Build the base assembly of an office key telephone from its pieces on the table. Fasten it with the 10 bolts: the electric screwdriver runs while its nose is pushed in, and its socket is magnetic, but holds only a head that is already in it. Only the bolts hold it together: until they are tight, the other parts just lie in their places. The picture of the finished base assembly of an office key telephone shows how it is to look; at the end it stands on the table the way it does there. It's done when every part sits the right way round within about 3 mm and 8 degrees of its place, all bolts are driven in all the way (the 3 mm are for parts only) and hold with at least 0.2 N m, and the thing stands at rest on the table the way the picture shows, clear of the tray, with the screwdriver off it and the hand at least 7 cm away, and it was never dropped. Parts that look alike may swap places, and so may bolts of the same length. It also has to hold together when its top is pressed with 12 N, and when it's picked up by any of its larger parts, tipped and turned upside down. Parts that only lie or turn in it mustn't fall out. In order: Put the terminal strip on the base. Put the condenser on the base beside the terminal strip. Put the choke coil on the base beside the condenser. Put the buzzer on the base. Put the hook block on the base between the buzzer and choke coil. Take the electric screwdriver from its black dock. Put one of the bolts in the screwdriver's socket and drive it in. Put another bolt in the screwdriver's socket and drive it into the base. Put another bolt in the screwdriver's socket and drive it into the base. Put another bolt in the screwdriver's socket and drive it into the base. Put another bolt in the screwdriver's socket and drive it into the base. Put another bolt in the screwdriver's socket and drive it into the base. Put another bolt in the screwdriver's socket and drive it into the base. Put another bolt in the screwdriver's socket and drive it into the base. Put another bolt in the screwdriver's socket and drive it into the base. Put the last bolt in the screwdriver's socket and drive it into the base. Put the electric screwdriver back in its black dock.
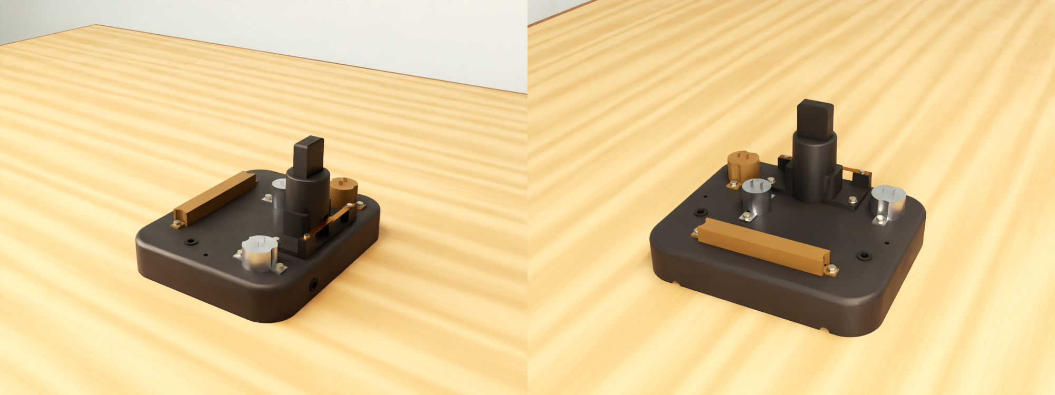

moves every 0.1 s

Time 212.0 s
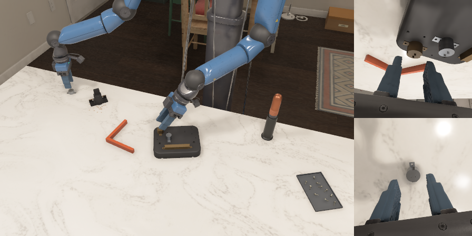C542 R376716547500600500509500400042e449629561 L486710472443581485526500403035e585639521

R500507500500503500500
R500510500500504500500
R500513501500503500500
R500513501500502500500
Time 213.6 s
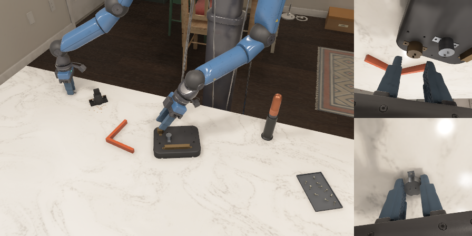C542 R376726547500600500504500400025e442625559 L486710472443581485526500403035e585639521

R500500500
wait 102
R500499500 L502500499
R500495500 L507500495
R501490501 L514499488
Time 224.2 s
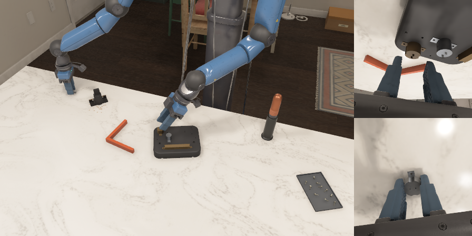C542 R376726547500600500504500400025e443625559 L487710471443581485526500403035e585639521

R505485501500498500500 L524499480
R513481499500496500500 L532500474
R523478497500493500500 L537502471
R533478496500490500500 L539502470
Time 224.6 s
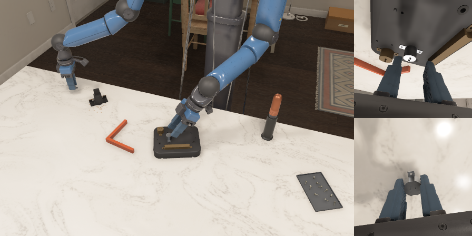C542 R379719547500600500508500400025e455632561 L498710462443581485525500403035e588639523

R541479495500488500500 L539501470
R545480495500486500500 L540501470
R546480494500486500500 L542500468
R546481492500486499500 L541498468
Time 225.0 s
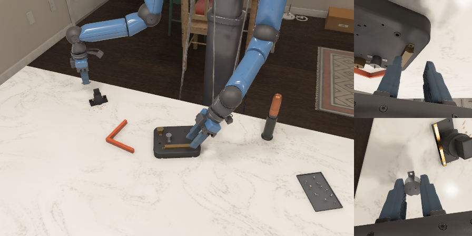C542 R400709544499600500528500404025e477638564 L518711447443581485525500403035e588639522

R547484490500486499500 L537497470
R546489487500486500500 L530498475
R545494485500486500500 L522499481
R544498483500486499500 L513500489
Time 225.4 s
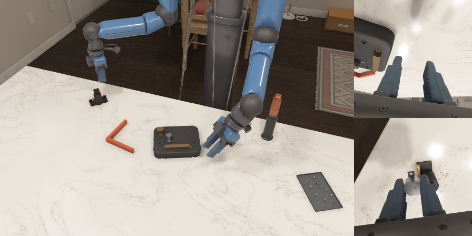C542 R420703539499600500548501412025e494639570 L531710436443581485525500403035e586639518

R544499480500486499500 L505500496
R545499478500486499500
R546500478499486500500
R546502478499486500500
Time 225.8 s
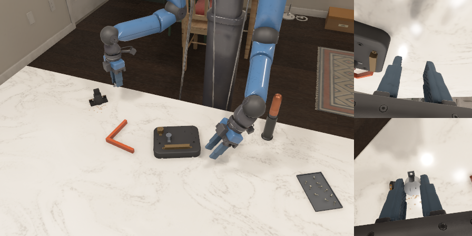C542 R439703530499600501565501424025e503637578 L532710435443581485526500403035e586639517

R546502477500486499500
R546501477500486499500
R547500478499486499500
R547499479499487499500
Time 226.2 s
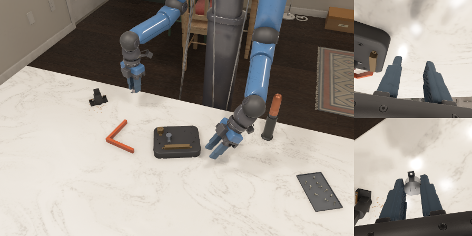C542 R457703521499600501578501438025e502636587 L532710435443581485526500403035e586639517

R546499480500487499500
R545499480500486499500
R545500477500486499500
R544501475500486499500
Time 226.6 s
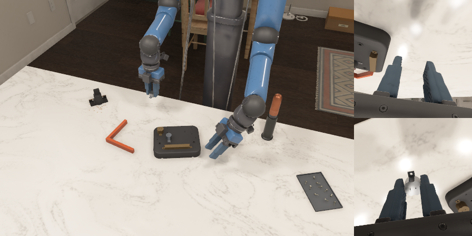C542 R479703510499600501590501457025e494637588 L532710435443581485526500403035e586639517

R542503472500486499500
R541506469500486499500
R539507465499486499500
R536508462499486499500
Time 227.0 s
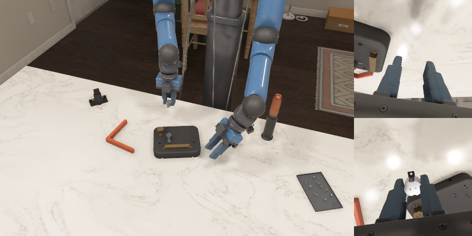C542 R497705497499600500597501477025e489639576 L532710435443581485526500403035e586639517

R534508461500486499500
R533508462500487500500
R532509466500488500500
R529511472500489499500
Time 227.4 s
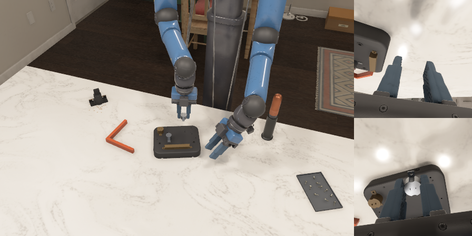C542 R511709481499600501600501497025e493638557 L532710435443581485526500403035e586639517

R522512479499491499500
R514512486499494500500
R506510493
R501507497500499500500
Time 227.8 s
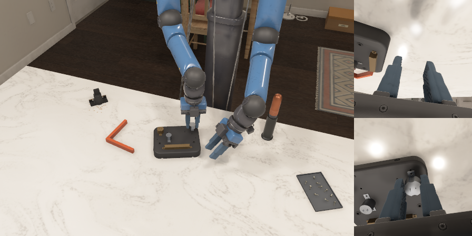C542 R518714474499600500600501507025e496637549 L532710435443581485526500403035e586639517

hold
hold
R500500501
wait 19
R500500500
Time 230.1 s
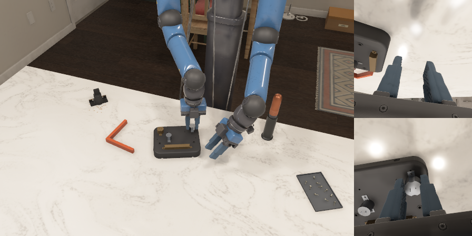C542 R518716474499600500600501507025e496637548 L532710435443581485526500403035e586639517

R500501500
R500503499500500499500
R499505499
R499505500
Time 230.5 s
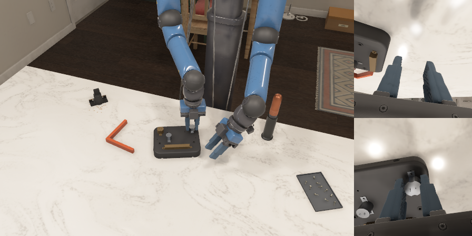C542 R517717474500600500600500507025e496636548 L532710435443581485526500403035e586639517

R500505500
R500504500
hold
R500500500
hold
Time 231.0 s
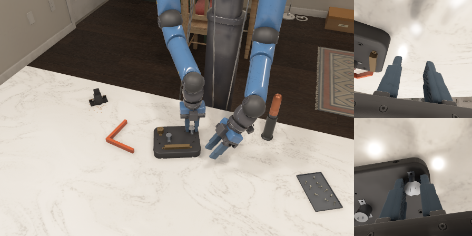C542 R517719474500600500600500507025e496636547 L532710435443581485526500403035e586639517

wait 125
R500500500500500500515
R500500500500500500510
hold
hold
hold
hold
